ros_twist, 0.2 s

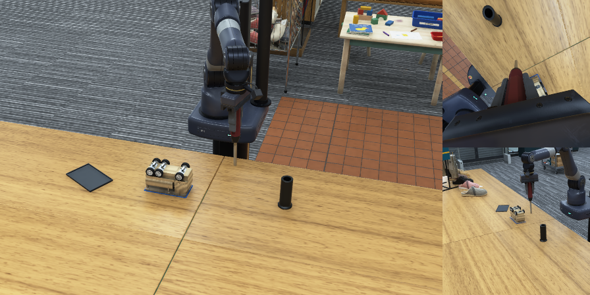R 548 193 278, -1 0 -100, 98 -22 -1, 29. Base. Camera 2003 548 1120, -82 -23 -53, -27 96 1

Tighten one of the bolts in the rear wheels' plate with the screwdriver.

twist: {linear: {x: 0.007, y: -0.238, z: -0.011}, angular: {x: 0.00, y: 0.00, z: 0.00}}
gripper: {position: 0.000}
cmd_vel: {linear: {x: 0.000, y: 0.000}, angular: {z: 0.00}}
